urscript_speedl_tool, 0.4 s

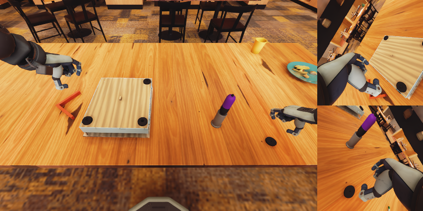R 444 439 272, -1 100 0, -40 0 92, 31, tips 13 10 91, 13 70 91, 5 37 62, -9 34 56. L -271 292 344, 1 100 0, -26 0 -97, 31, tips 13 -9 91, 13 -69 92, 5 -36 62, -8 -34 55. Base. Head 0 50. Camera 553, 0 77 64, 100 0 0

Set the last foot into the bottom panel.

speedl(in_tool([-0.045, -0.046, 0.155, 0.00, 0.00, -0.05]), a=5) # right
rq_move(157) # right
set_thumb([0.000, 0.000, 0.000]) # right
set_index([0.000, 0.000, 0.000]) # right
set_middle([0.000, 0.000, 0.000]) # right
set_ring([0.000, 0.000, 0.000]) # right
speedl(in_tool([0.001, -0.001, 0.000, 0.00, 0.00, 0.00]), a=5) # left
rq_move(154) # left
set_thumb([0.000, 0.000, 0.000]) # left
set_index([0.000, 0.000, 0.000]) # left
set_middle([0.000, 0.000, 0.000]) # left
set_ring([0.000, 0.000, 0.000]) # left
set_base([0.000, 0.000, 0.000])
set_head([0.00, 0.00])
